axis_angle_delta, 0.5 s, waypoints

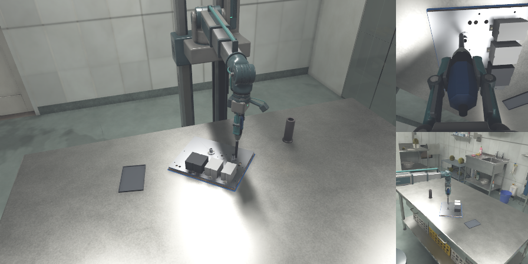R 765 -88 166, 1 -5 -100, 75 -66 4, 30. Base. Camera 1682 -464 831, -80 19 -57, 25 97 -4

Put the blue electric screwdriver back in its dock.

position: 0.0 0.0 -0.5; rotation: 0.32 0.93 -0.20 0.2; gripper: 2.0
